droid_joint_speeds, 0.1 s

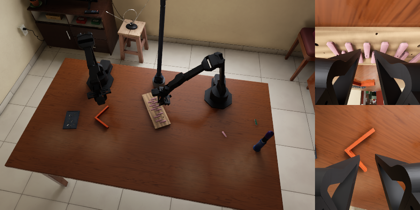R joints 27 -8 113 0 74 -3, 338 -331 151, 2 1 -100, -49 87 0, 27. L joints 71 13 113 -5 28 -169, 222 41 47, 19 -39 -90, 90 44 0, 24. Camera 1114 200 1395, -54 -10 -83, -18 98 -1

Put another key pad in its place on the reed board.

[0.00, 0.00, 0.00, 0.00, 0.00, 0.00, 0.59, -0.24, -0.27, -0.06, 0.05, 0.41, 0.00, 0.58]
